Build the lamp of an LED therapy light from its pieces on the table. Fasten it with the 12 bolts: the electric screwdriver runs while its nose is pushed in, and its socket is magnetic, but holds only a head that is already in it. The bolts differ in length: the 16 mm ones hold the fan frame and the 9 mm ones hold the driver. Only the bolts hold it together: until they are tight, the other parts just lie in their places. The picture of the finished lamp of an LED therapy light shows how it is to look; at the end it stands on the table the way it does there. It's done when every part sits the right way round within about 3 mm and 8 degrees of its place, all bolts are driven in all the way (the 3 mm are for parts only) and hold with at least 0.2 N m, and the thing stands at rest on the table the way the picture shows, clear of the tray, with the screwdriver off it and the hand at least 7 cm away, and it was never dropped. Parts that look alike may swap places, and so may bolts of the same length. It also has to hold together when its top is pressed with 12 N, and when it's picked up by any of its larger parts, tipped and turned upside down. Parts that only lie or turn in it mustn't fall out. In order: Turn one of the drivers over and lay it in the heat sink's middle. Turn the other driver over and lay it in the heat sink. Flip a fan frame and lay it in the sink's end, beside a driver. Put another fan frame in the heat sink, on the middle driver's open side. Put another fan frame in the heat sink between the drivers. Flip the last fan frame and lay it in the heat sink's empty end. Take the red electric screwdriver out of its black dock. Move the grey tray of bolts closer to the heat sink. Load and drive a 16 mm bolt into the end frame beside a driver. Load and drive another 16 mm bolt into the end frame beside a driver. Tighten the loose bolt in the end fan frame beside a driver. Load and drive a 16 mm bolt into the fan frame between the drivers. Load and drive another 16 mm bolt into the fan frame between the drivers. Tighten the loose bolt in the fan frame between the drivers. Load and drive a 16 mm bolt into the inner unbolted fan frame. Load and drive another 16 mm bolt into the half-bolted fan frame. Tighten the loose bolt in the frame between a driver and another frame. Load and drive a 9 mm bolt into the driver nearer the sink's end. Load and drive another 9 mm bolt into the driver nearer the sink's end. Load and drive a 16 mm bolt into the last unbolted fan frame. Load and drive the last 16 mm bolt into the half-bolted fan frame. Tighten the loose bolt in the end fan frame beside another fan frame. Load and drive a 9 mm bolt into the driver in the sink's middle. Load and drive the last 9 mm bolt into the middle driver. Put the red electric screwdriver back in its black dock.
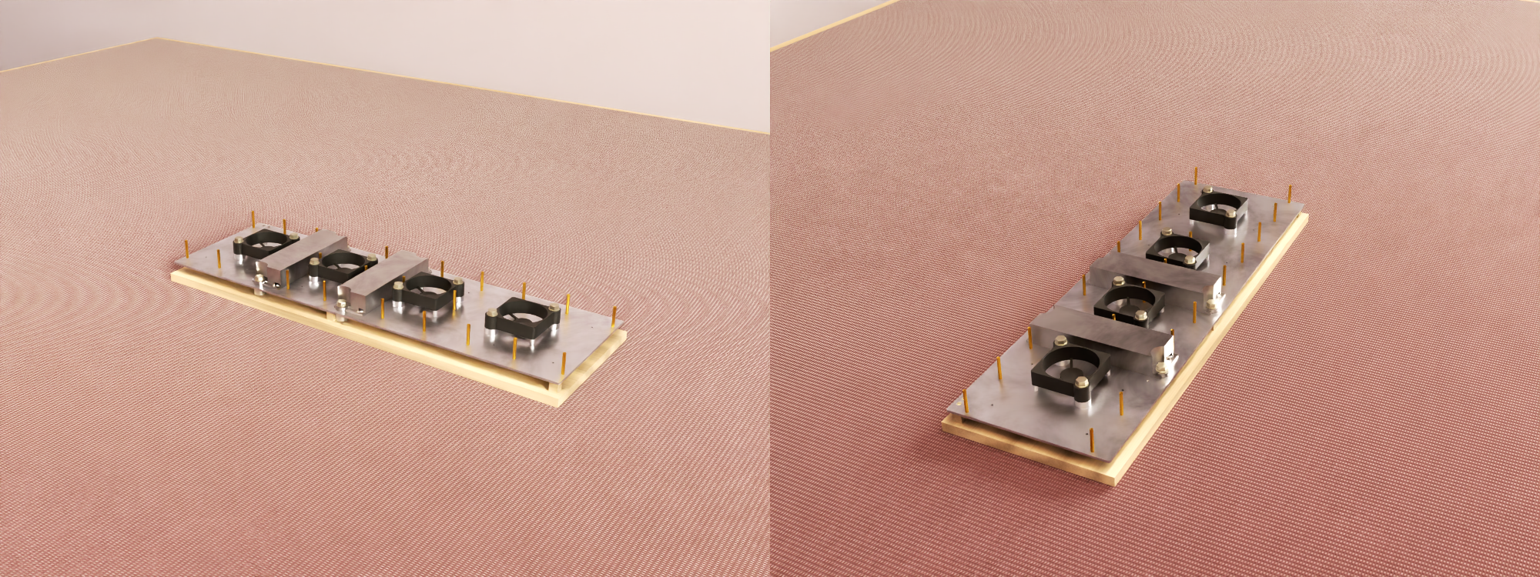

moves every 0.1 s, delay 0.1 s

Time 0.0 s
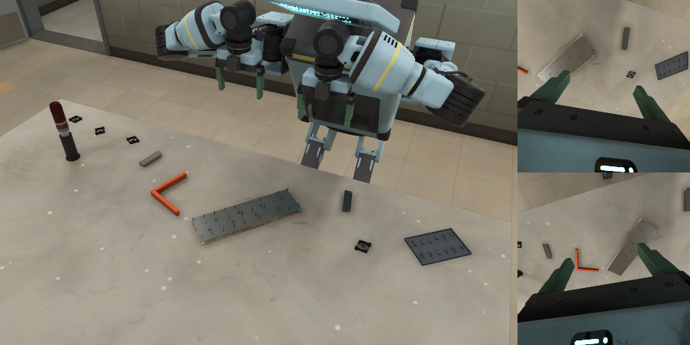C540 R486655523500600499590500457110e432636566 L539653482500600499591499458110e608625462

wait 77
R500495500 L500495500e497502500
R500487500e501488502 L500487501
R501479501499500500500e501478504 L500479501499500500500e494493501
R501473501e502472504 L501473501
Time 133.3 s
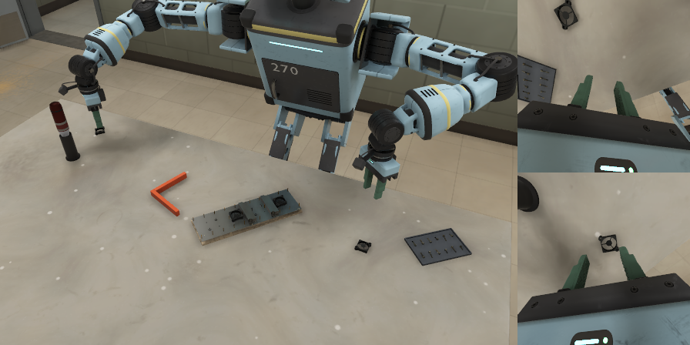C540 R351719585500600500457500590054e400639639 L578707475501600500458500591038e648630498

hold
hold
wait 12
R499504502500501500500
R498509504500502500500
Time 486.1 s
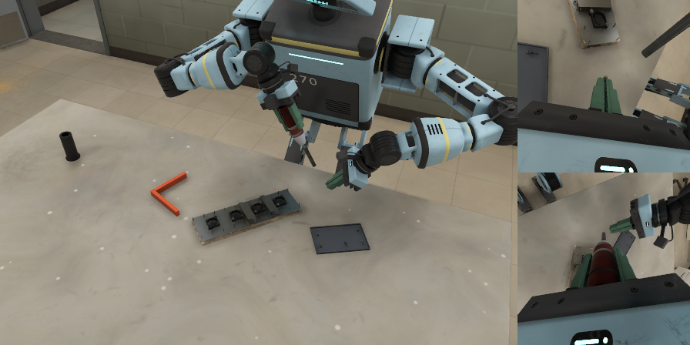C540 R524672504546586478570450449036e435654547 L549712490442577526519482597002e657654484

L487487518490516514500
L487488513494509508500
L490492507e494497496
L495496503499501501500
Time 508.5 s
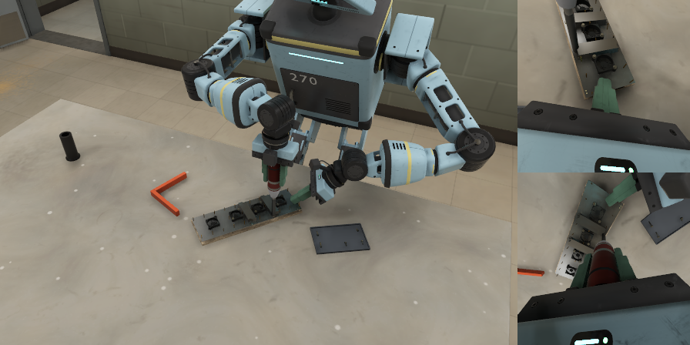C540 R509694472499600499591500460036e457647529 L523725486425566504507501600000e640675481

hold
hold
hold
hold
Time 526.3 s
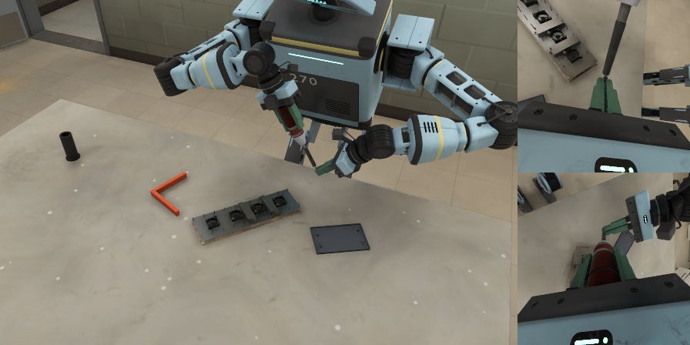C540 R524672503546586479570450449036e434653546 L541704496435570529541500591002e654655482

L498495501
L498495500
L497494500
L497494501
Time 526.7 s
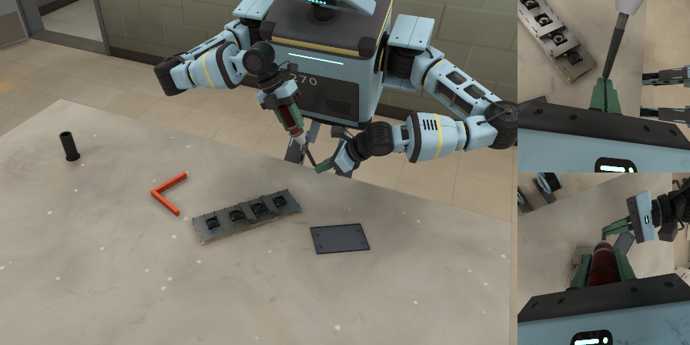C540 R524671503546586479570450449036e434653547 L541703496436571529541500591002e653655481

R501501500500500500500 L497493501
L497493501
L497494501
hold
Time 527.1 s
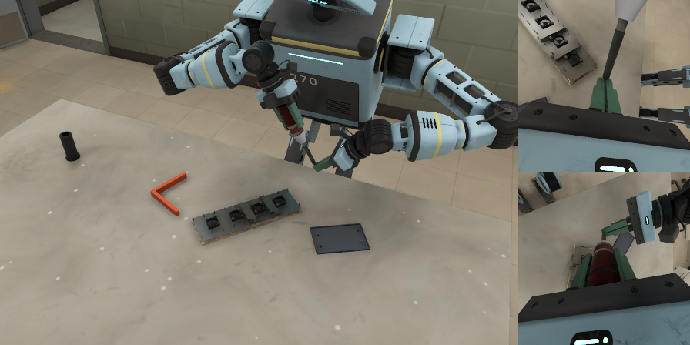C540 R524671503546586479570450449036e434653547 L540701496436571529541500591002e652654481

hold
hold
hold
L499498501
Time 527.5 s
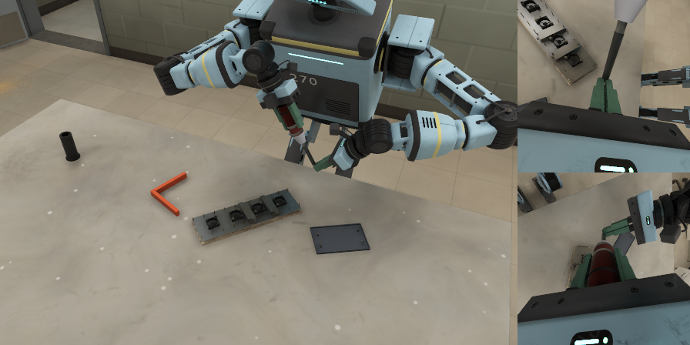C540 R524671503546586479570450449036e434653547 L540701496436571529541500591002e652654481

L499500500
R502502500 L500501500
L500503501501500502500
L501503501
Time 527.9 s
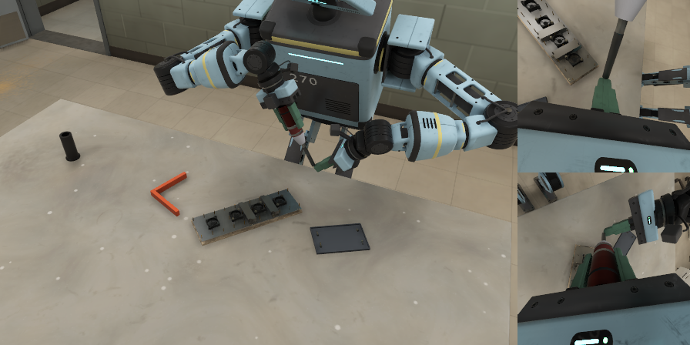C540 R524672503545587479571451449036e435653546 L540702496435570529541500591000e653655481

R500498500500500500500 L500499500500500499500
hold
hold
hold
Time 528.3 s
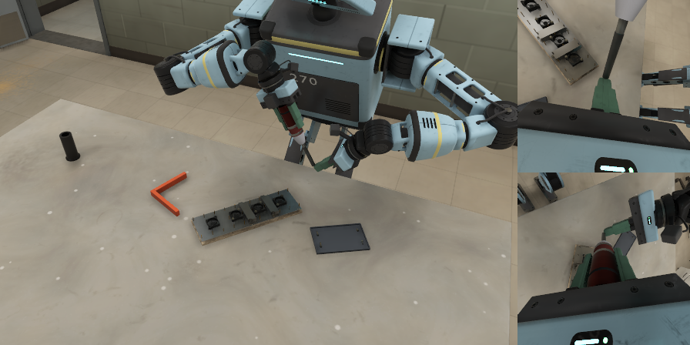C540 R524671503545587479571452449036e435653546 L540702496436571529541500591000e652655481

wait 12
R499499500
R495497499500499502500 L503499497500499500500
R490496498501498505500 L504500495500497501500
R482502492503496511500 L491509496499492501500
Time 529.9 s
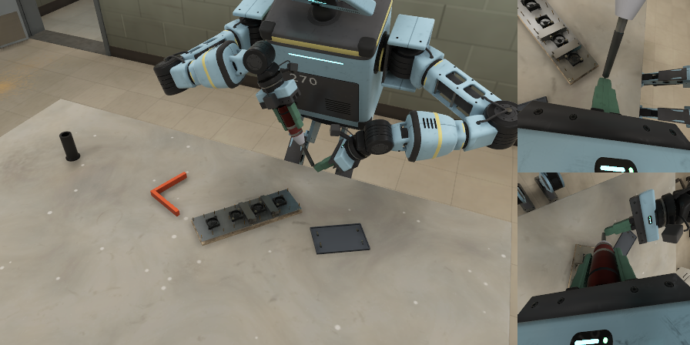C540 R522671503543588480573453449036e434651546 L541702495436571528540500592000e654654482

R474511486505494518500 L474520498499487501500
R469516481507493522500 L462525500500484501500
R469518480507492522500 L459525501501484502500
R473516484507493519500 L464522502501485503500
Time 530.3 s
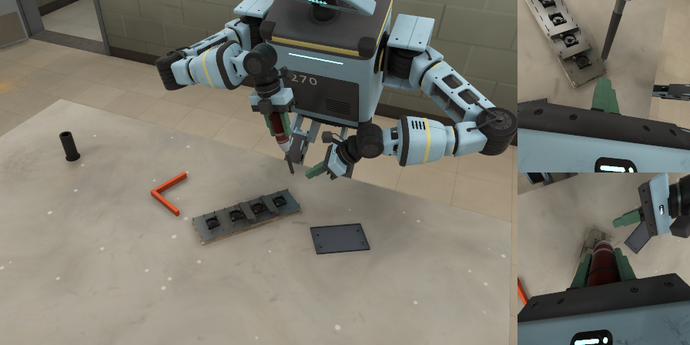C540 R511676497519598491586479454036e439645541 L529710494430570515522501598000e642663477

R479513488505495515500e510486491 L471518501500488503500
R488512493503497509500e505487496 L479514500499492502500
R495511497501498504500 L487511500
R499506500e500497500 L494506500500499501500
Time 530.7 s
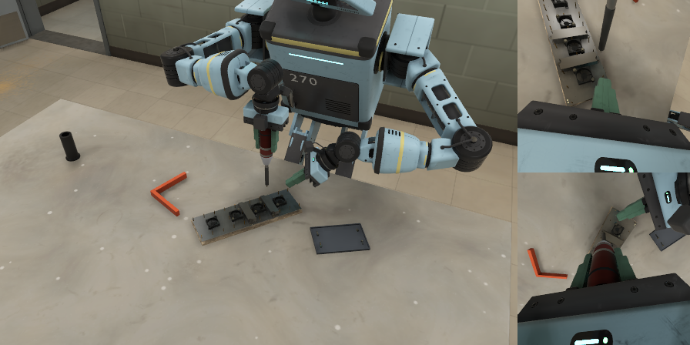C540 R503683492500600499591499459036e442641539 L518717495427568505507501600000e634673478

R500502501
L500500500
hold
hold
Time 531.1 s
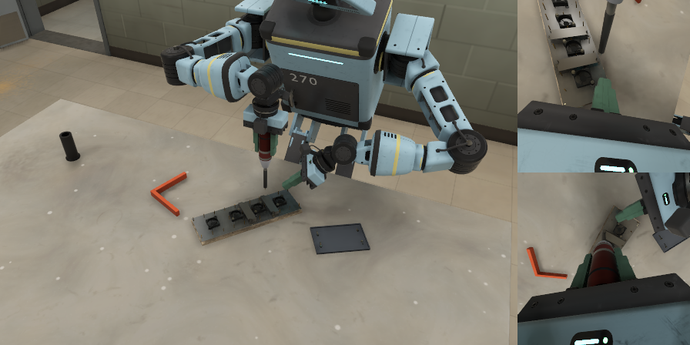C540 R503684492500600499591500460036e442641539 L517719495426567505507501600000e633674478

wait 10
R500500500 L500501500
R500504500 L500506500500499500500
R500508499 L500510500
R500509499 L500511501500500499500
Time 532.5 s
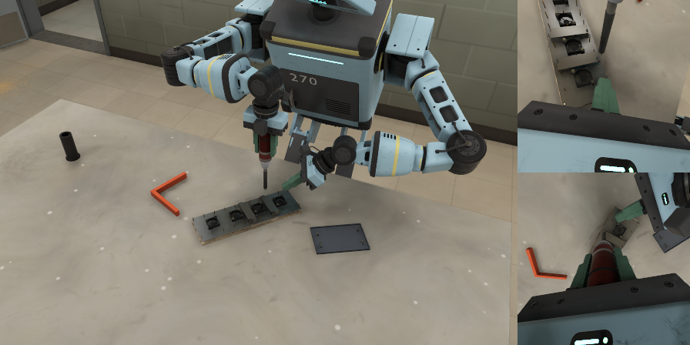C540 R503686492500600499591500460036e442642539 L517721495426567504506500600000e633676479

R500506500 L500510500
R500503500 L500509500
R500501500 L500507501
R501501500
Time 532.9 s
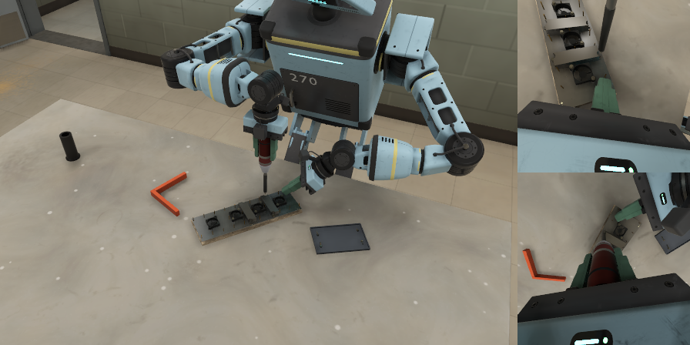C540 R503689492500600499591500459036e441643539 L517725495427568504506501600000e633677480

R501501501
R500501500
hold
hold
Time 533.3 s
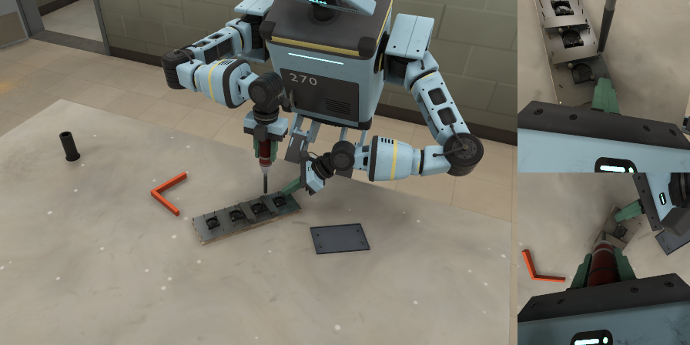C540 R503689492500600499591500460036e442643539 L517725495427568504506501600000e633677480

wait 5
L500502500
L500503500
L500504500
hold
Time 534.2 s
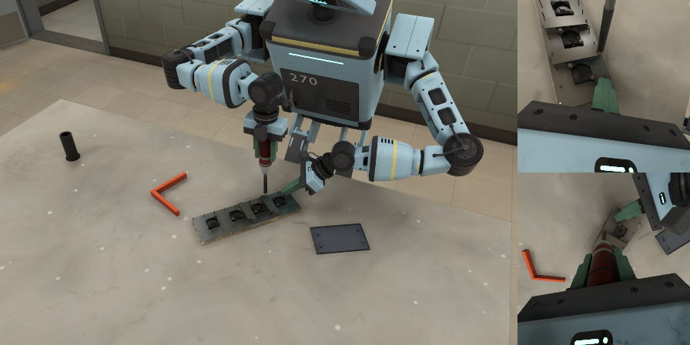C540 R503689492500600499591500460036e442643539 L517725495426567504506501600000e633678480

L501505500
hold
hold
R500499500
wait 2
R500499500 Le503520512
L501504500
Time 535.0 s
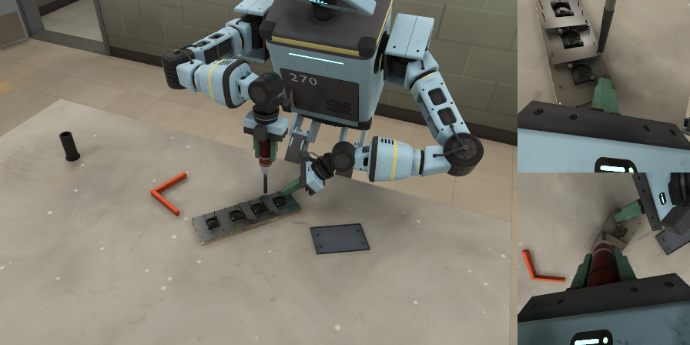C540 R503689492500600499591500459036e442644539 L517725495426567504506501600000e634681482

hold
hold
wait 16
R500500500
R500502499
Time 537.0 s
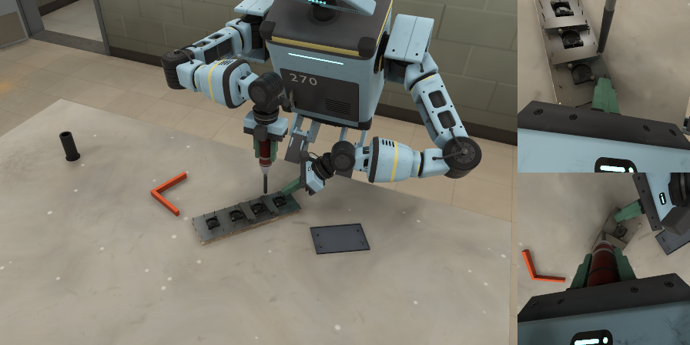C540 R503690492500600499591500460036e442644539 L517725495426567504506501600000e634683483

R500503499
R500503500
R501503500
R501503500
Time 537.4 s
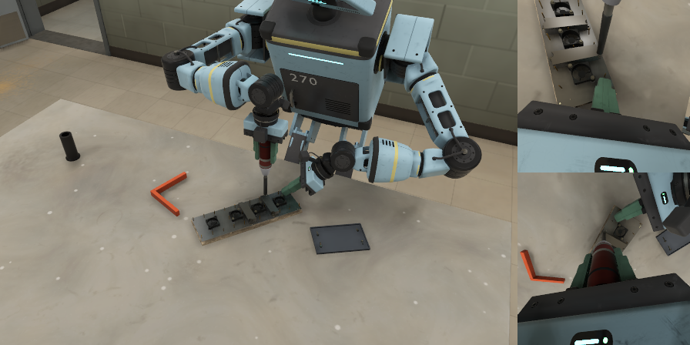C540 R503691492500600499591500460036e442645539 L517725495426567504506501600000e634683483

R500503500
R500503500
R499502500
R500499500
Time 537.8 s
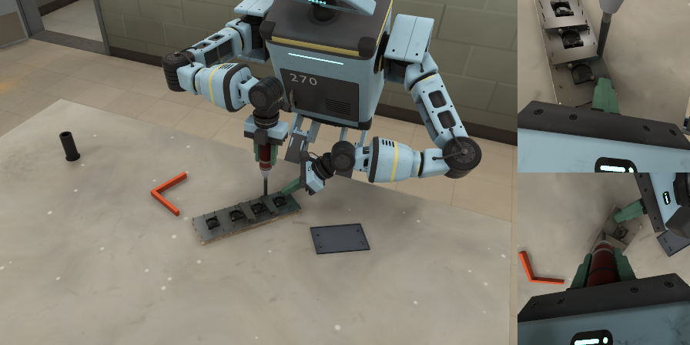C540 R503692492500600499591499460036e442645539 L517725495426567504506501600000e634683483

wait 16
R500500500
R500502500
R500503500
R500504500
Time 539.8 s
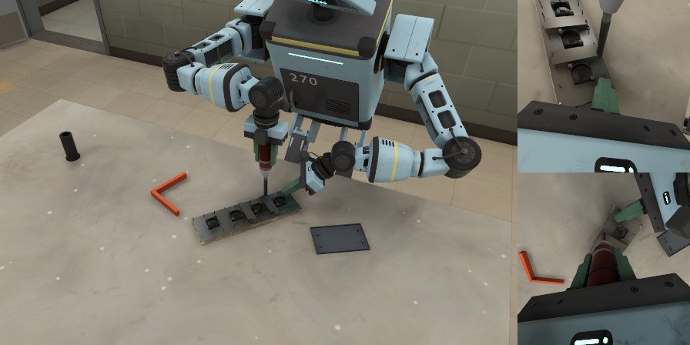C540 R503693492500600499591500460036e442645539 L517725495426567504506501600000e634683483

R500504500 L501505499
R500504500
R500504500 L501505500
R500504500
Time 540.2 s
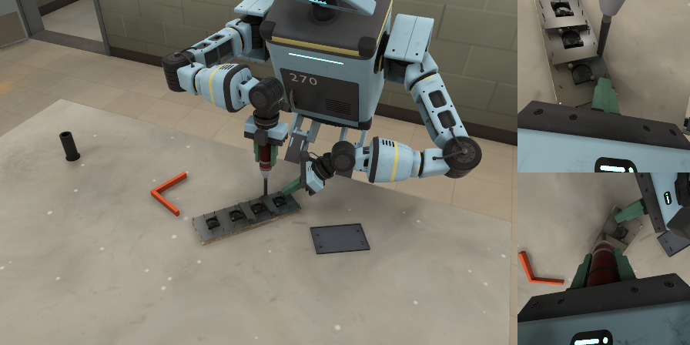C540 R503693492500600499591500460036e442646539 L517725495426567504506501600000e634683483

R500504500
R500504500
R500505500
hold
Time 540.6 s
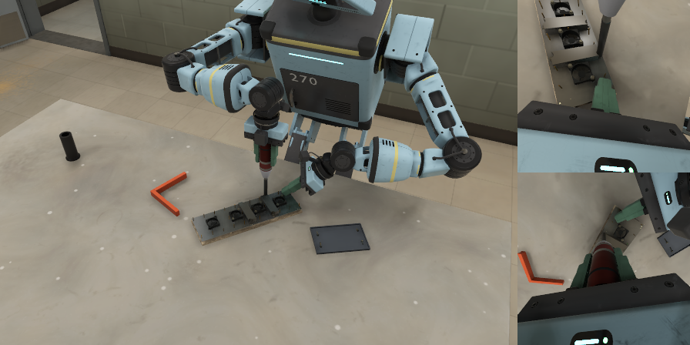C540 R503693492500600499591500460036e442646539 L517725495426567504506501600000e634683483

hold
hold
hold
R499505500
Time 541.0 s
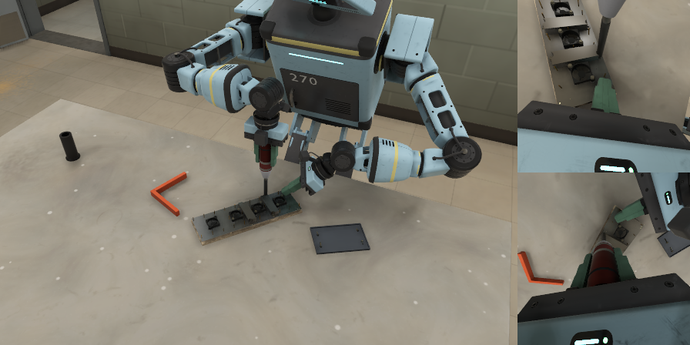C540 R503694492500600499591500459036e442646539 L517725495426567504506501600000e634683483

R500504500
hold
R500504500
R499505500 L501504499
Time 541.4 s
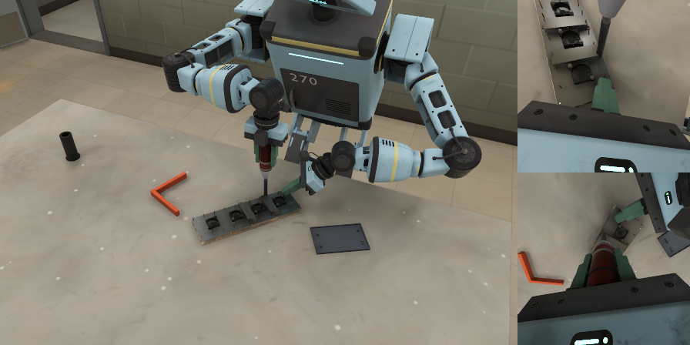C540 R503694492500600499591500460036e442646539 L517725495426567504506501600000e634683483

hold
hold
R500504500 L500505500
hold
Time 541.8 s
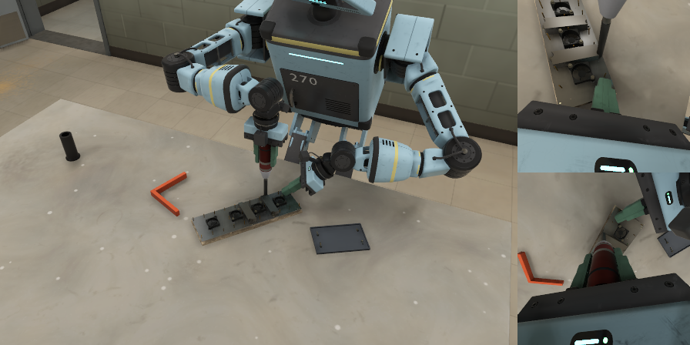C540 R503694492500600498591499460036e441646539 L517725495426567504507501600000e634683483

hold
Re502516500
hold
R499505500
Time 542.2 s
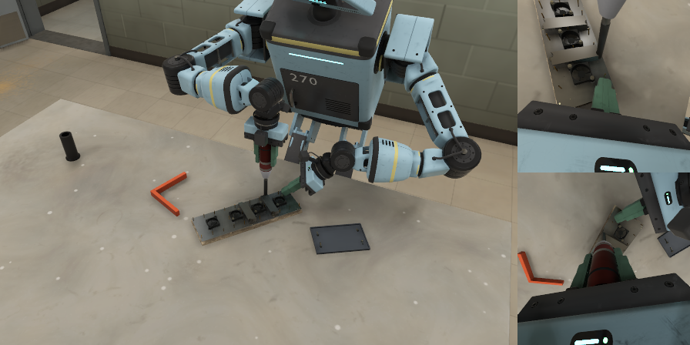C540 R504694492500600498591500460036e442650539 L517725495426567504507501600000e634683483

hold
L501504499
R500505500
L501505499
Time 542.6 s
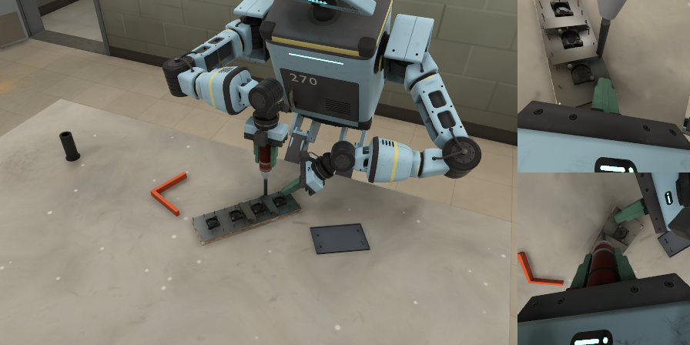C540 R503694492500600498591499460036e442650539 L517725495426567504507501600000e634683483

hold
hold
hold
hold
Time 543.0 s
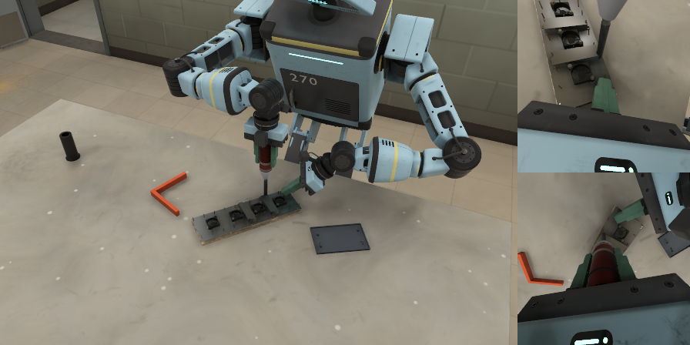C540 R503694492500600498591500460036e442650539 L517725495426567504507501600000e634683483

R500505500
hold
hold
hold
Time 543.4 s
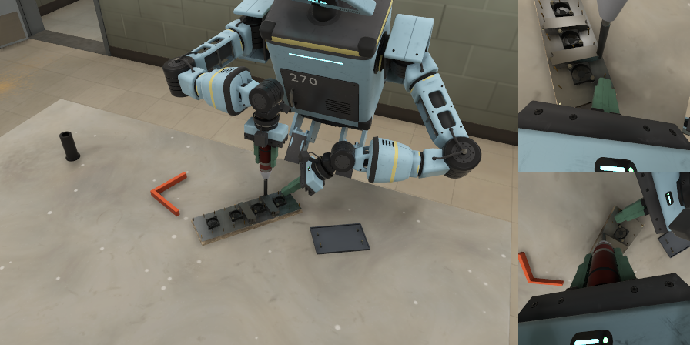C540 R503694492500600498591500460036e442650539 L517725495426567504507501600000e634683483

hold
R500505500
hold
hold
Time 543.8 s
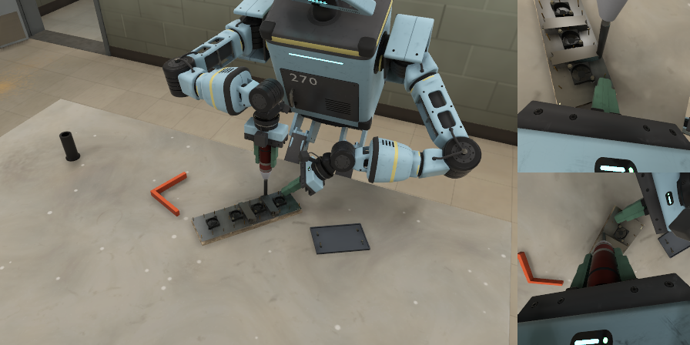C540 R503694492500600498591500460036e442650539 L517725495426567504507501600000e634683483

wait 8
R500503500
R500502500
R500500500
R500498500
R501497500
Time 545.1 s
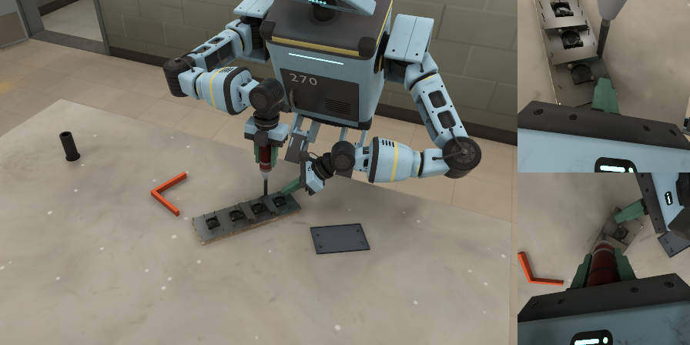C540 R503694492500600499591500460036e442649539 L517725495426567504507501600000e634683483

R501496500
R501493500
R500490501
R500491500 L502504500
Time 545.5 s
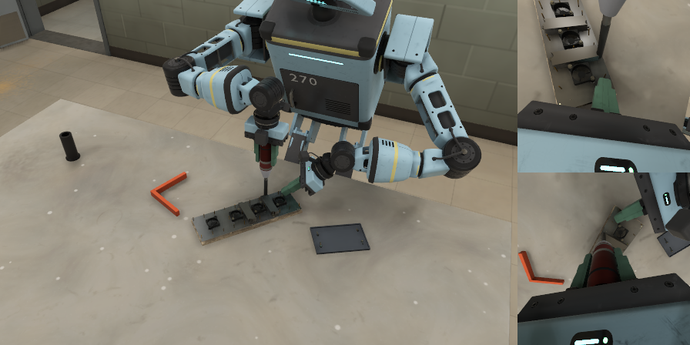C540 R504692492500600499591500460036e442648538 L516725495426567504507501600000e634683483

R500492500
R500494500
L501505499
hold
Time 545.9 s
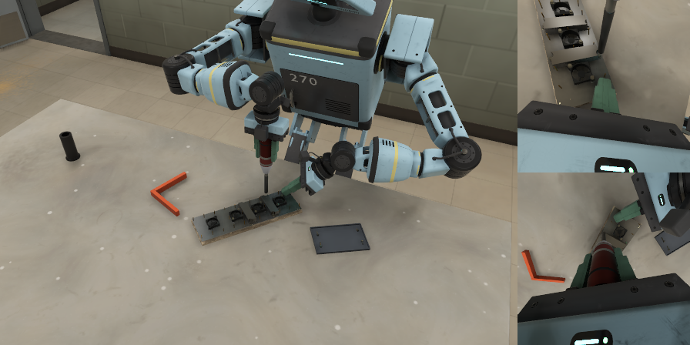C540 R504689493500600499591500460036e442647538 L517725495426567504507501600000e634683483

hold
L501505500
hold
hold
hold
hold
hold
hold
hold
hold
hold
hold
hold
L501504500
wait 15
R500497500 L502498500
R500495500 L503489500500500499514
